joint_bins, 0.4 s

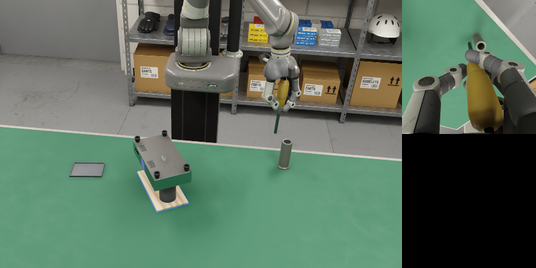R joints -11 12 34 110 -21 65 -98, 416 339 278, 2 11 -99, -59 81 7, 19, tips 0 -12 176, 30 2 174, 0 29 179, -30 1 173. Torso joints 714. Base. Camera 1739 199 1031, -82 -8 -56, -11 99 3

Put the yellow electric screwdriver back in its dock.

109 147 130 117 115 123 155 6 128 128 128 128 128 128 128 128 128 128 128 128 128 128 128 128
